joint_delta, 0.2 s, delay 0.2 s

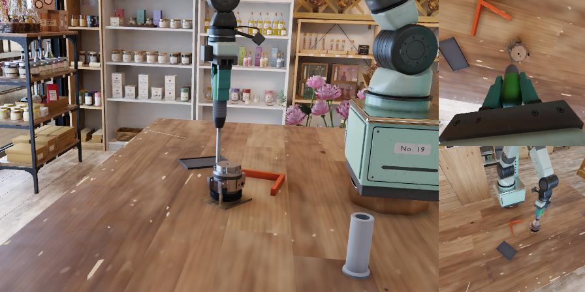R joints -11 26 1 111 -1 44 -11, 432 61 262, 0 0 -100, -40 92 0, 33. Camera 312 1167 430, 10 -96 -26, -99 -11 3

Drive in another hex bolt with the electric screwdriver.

R499506499504499489501490
